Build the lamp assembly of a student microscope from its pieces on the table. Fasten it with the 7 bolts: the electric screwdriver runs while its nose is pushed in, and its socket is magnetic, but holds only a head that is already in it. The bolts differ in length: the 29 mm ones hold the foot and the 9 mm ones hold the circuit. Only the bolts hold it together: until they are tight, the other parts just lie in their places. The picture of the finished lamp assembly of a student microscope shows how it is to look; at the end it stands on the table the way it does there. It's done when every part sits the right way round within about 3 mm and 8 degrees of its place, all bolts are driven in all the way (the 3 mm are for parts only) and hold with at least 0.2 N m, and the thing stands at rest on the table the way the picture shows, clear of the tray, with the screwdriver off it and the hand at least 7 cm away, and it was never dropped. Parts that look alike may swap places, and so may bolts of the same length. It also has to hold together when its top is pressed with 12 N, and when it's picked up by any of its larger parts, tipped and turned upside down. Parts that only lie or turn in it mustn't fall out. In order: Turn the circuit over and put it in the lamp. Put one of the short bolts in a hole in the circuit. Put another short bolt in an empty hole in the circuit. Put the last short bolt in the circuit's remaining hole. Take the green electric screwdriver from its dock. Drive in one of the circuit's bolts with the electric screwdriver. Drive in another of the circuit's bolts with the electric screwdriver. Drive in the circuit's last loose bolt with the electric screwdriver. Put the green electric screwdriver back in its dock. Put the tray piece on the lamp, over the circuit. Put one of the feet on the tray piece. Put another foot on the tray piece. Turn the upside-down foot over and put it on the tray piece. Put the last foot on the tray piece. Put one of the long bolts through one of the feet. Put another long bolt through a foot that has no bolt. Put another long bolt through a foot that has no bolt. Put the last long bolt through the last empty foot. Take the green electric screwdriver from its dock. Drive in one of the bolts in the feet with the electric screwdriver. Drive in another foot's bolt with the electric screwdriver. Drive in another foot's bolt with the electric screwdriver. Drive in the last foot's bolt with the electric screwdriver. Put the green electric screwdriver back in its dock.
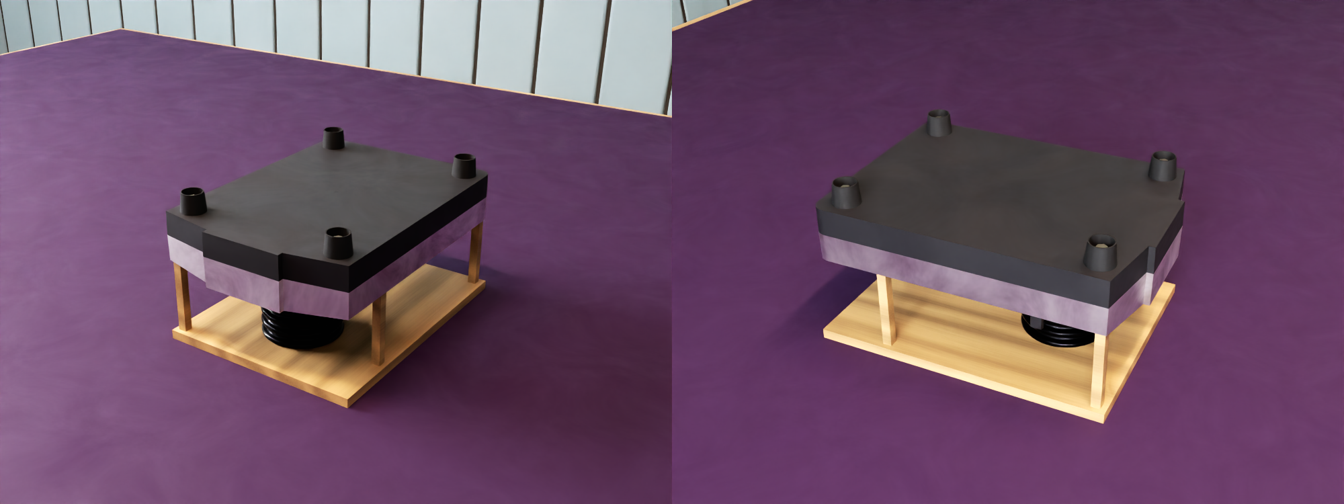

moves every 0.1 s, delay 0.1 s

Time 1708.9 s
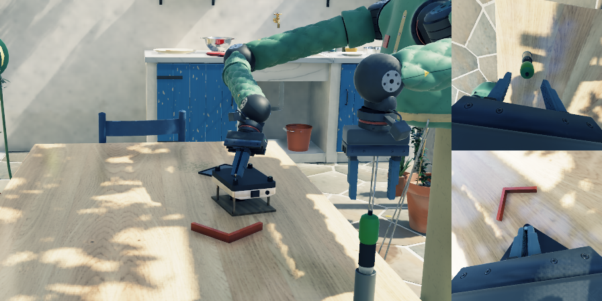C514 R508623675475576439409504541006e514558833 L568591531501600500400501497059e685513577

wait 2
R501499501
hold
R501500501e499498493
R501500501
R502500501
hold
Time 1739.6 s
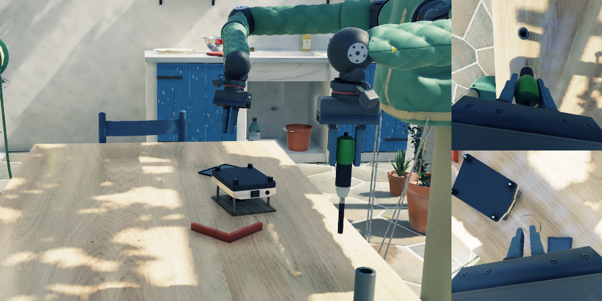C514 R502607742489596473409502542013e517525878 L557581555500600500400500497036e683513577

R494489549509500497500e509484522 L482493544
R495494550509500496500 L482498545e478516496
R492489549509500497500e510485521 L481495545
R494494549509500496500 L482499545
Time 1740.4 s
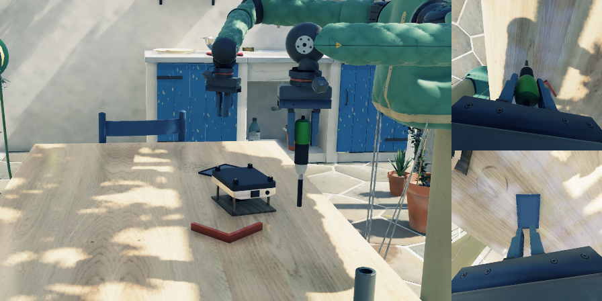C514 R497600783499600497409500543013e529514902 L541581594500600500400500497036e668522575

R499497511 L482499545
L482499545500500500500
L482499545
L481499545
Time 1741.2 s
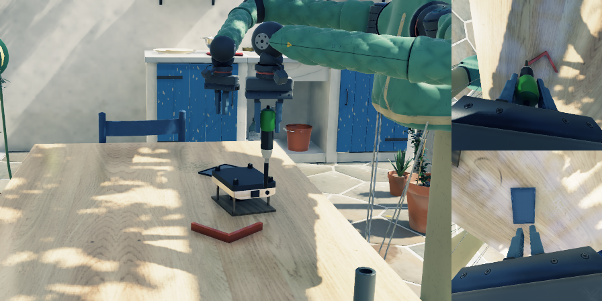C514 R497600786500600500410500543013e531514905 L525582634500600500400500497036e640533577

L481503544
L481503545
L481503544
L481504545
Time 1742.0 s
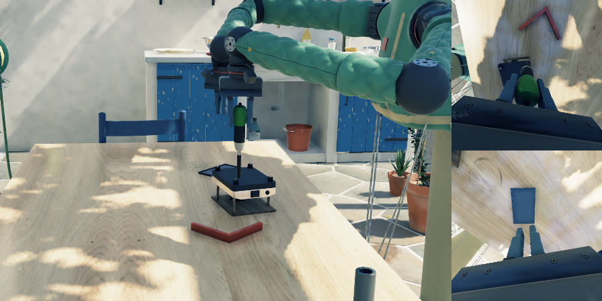C514 R497600786500600500409500543013e531513905 L509587670500600500400500497036e606546588

L498499510
hold
hold
L501497501
hold
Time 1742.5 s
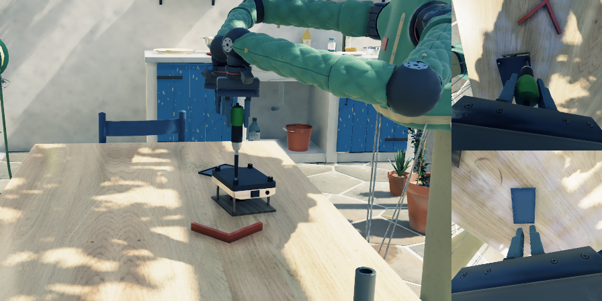C514 R497600786500600500410500543013e531513905 L508588674500600500400500497036e602548591

hold
hold
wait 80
L501500502
L501502502
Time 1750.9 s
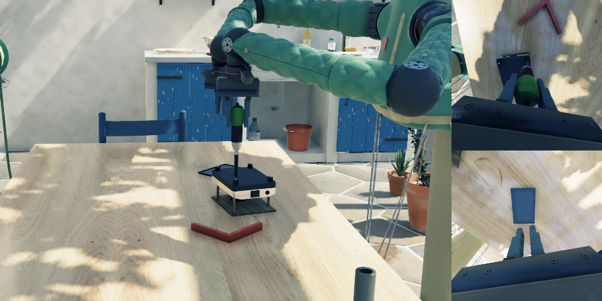C514 R497600786500600500409500543013e531513905 L508587674500600500400500497036e602548591

L500503502
L500503502
L501504501
L501504501
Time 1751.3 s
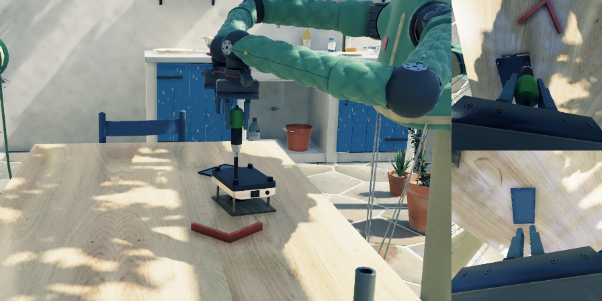C514 R497600786500600500409500543013e531513905 L508589674500600500400500497036e602548591

hold
L501502502
hold
L501502501500500500500
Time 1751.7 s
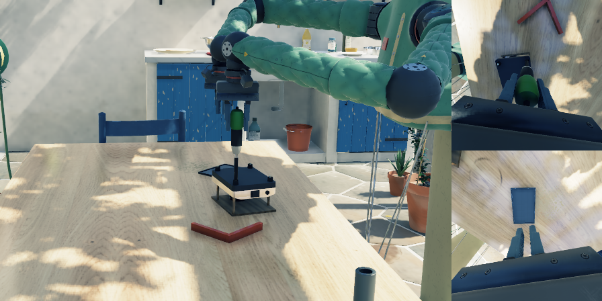C514 R497600786500600499409500543013e531513905 L508590674500600499400500497036e602549591

L501503501
hold
hold
hold
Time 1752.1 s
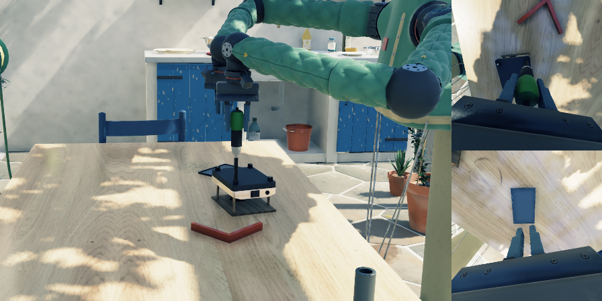C514 R497600786500600499409500543013e531513905 L508591674500600499400500497036e602549591

L501503501
hold
L501503501
hold
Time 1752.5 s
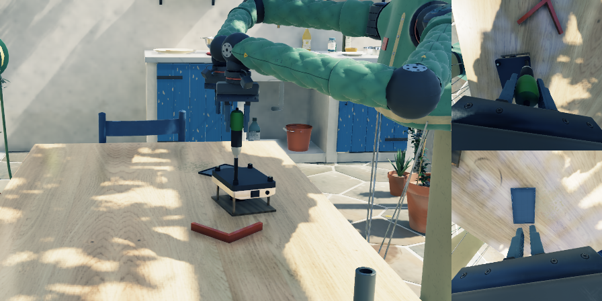C514 R497600786500600499409500543013e531513905 L508591674500600499400500497036e602549591

L501503502
hold
L501504501
hold
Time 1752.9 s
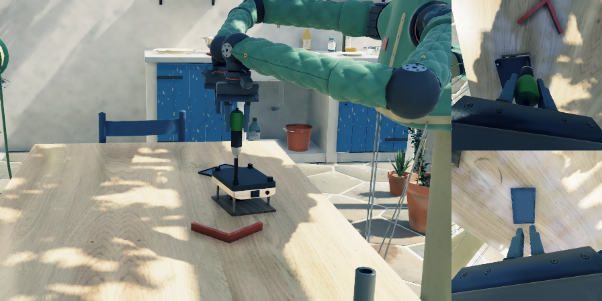C514 R497600786500600499409500543013e531513905 L508591674500600499400500497036e602549591

L501503501
hold
hold
L501503501
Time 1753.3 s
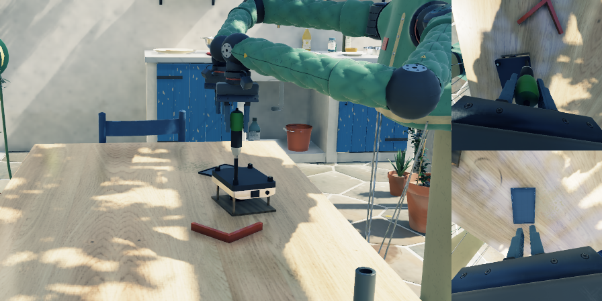C514 R497600786500600499409500543013e531513905 L508591674500600499400500497036e602549591

hold
hold
L501504501
hold
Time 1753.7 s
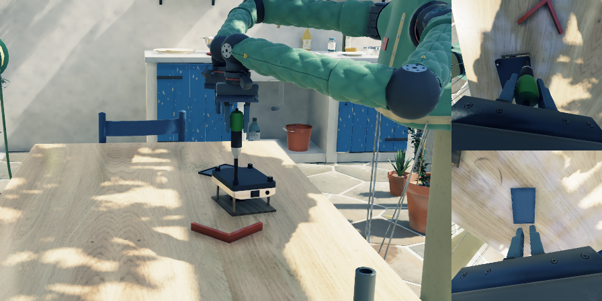C514 R497600786500600499409500543013e531513905 L508591674500600499400500497036e602549591

L501503501
hold
hold
L501503502
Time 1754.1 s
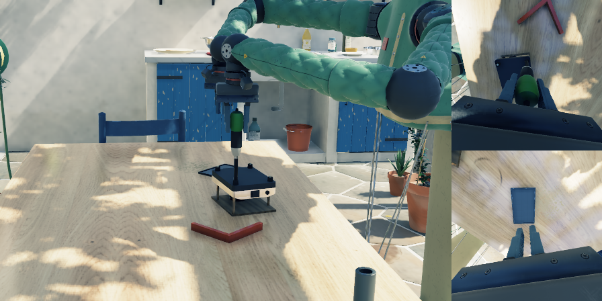C514 R497600786500600499410500543013e531513905 L508591674500600499400500497036e602549591

hold
L502504501
hold
L501503501
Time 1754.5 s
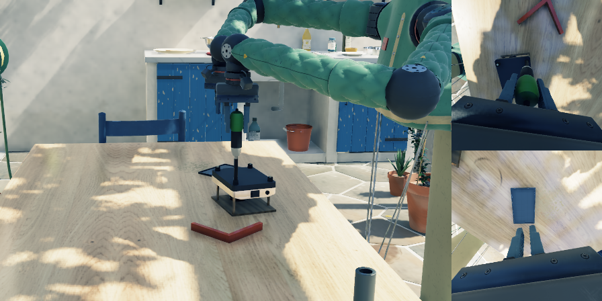C514 R497600786500600499409500543013e531513905 L508591674500600499400500497036e602549591

hold
L501504501
hold
hold
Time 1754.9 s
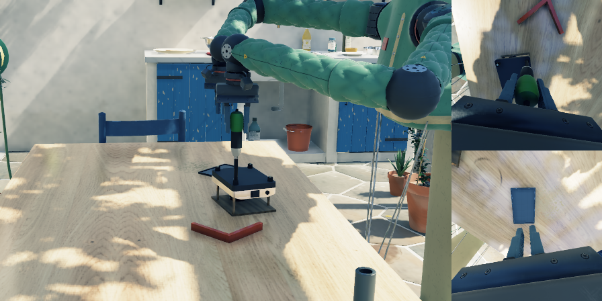C514 R497600786500600499409500543013e531513905 L508592674500600499400500497036e602549591

hold
hold
hold
hold
